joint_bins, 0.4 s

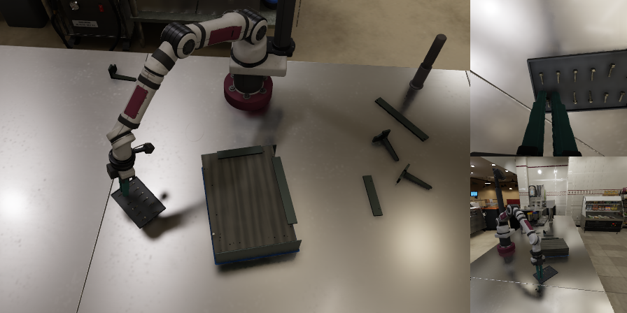R joints 37 59 73 -17 43 9, 430 -343 17, 12 -17 -98, 80 59 0, 8. Camera 981 36 1108, -54 -5 -84, -8 100 0

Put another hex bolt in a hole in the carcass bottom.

128 127 128 128 129 128 0
